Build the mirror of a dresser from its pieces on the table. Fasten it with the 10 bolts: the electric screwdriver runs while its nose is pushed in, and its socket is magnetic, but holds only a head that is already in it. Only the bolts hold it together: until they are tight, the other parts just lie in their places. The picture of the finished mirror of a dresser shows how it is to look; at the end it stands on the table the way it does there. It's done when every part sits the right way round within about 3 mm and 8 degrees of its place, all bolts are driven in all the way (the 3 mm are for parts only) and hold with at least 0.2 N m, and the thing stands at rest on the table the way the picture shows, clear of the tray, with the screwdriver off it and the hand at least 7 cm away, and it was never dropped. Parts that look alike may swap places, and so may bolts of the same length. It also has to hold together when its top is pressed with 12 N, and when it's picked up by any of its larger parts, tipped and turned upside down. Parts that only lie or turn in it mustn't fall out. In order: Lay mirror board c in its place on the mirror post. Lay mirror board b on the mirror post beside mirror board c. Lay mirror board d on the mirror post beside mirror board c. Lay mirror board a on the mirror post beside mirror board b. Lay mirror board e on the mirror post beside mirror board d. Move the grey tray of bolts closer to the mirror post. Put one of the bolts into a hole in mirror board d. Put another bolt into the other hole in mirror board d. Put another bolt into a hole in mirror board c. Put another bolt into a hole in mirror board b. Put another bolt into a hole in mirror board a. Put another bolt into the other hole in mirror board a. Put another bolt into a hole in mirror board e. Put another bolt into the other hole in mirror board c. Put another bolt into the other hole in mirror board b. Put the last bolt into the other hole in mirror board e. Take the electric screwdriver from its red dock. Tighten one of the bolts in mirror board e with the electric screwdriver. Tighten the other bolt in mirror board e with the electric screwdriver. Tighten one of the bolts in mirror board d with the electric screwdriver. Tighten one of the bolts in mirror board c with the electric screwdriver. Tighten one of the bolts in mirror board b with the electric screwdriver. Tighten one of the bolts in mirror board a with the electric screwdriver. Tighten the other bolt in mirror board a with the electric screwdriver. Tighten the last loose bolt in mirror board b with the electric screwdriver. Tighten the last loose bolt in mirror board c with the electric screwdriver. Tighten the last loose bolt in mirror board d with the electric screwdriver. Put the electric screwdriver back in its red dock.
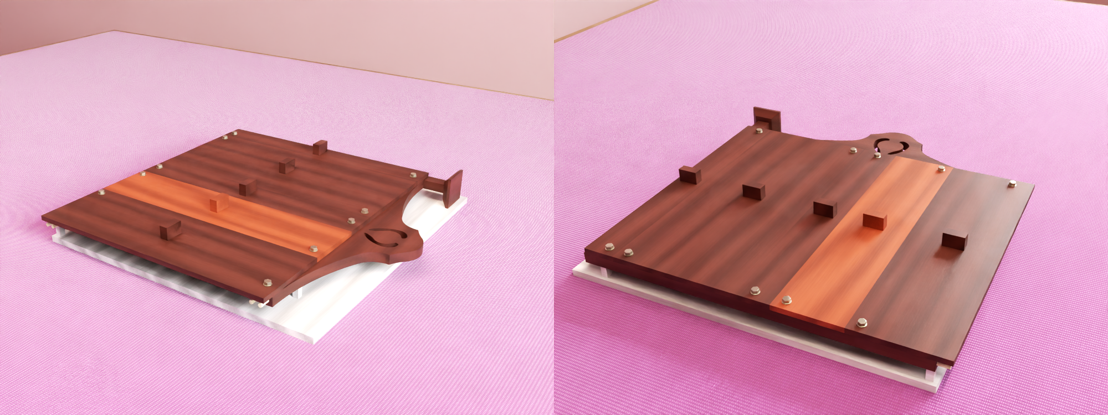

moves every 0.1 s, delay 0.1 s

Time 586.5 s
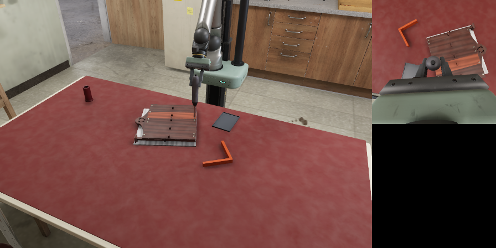C535 R511659551488581443402500521031e537561658

R500504500
R500506500
R500507500
R500506501500500500500
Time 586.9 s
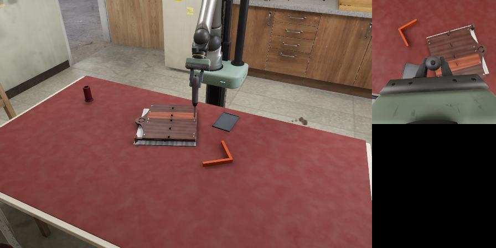C535 R511660551488581443402500521031e537561658

R500505501
R500504500
hold
hold
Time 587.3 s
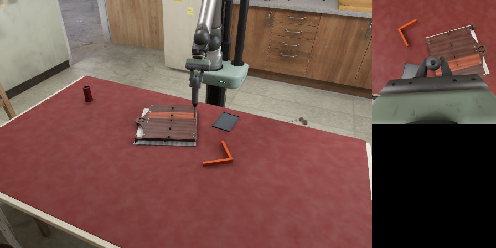C535 R511661551488581443402500521031e537561657

hold
R500504500
R500505500
hold
